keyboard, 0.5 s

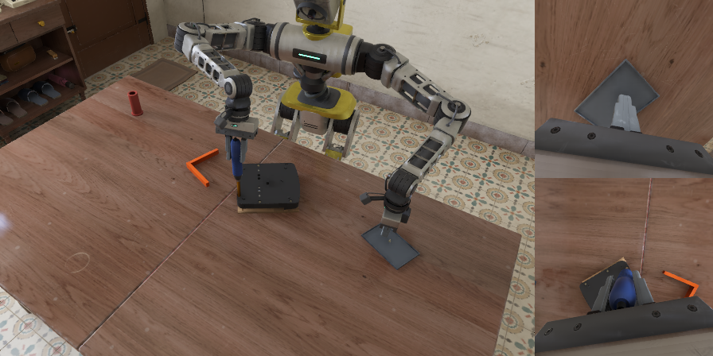R -83 776 878, -6 97 -25, -96 1 27, 30. L 362 949 741, 0 100 1, 39 -1 92, 0. Base. Camera 1748, 1 70 71, 100 -1 0

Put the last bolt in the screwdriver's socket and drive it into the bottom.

R> x30 L> f4 s1
